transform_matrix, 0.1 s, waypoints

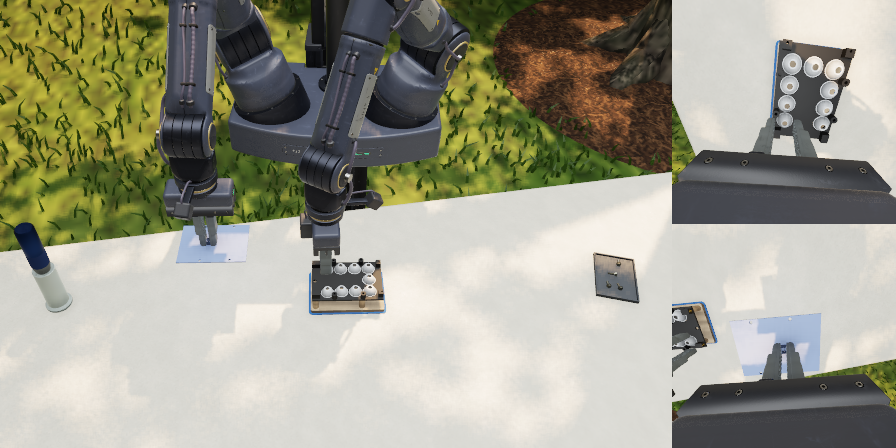R 467 -208 135, 0 0 -100, 7 -100 0, 7. L 442 0 58, 1 0 -100, 99 10 1, 26. Base. Camera 1233 56 920, -72 -3 -69, -5 100 0
right matrix: 0.997 0.075 -0.001 0.467 0.075 -0.997 0.000 -0.208 -0.001 0.000 -1.000 0.135; gripper: 0.007
left matrix: -0.105 0.994 0.008 0.442 0.994 0.105 -0.004 0.000 -0.005 0.008 -1.000 0.058; gripper: 0.026
base: 0.000 0.000 0.000

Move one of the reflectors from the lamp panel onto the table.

right matrix: 0.997 0.073 0.004 0.467 0.073 -0.997 -0.004 -0.208 0.004 0.004 -1.000 0.135; gripper: 0.000
left matrix: -0.105 0.994 0.001 0.442 0.994 0.105 0.004 0.001 0.004 0.001 -1.000 0.051
base: 0.000 -0.001 0.000
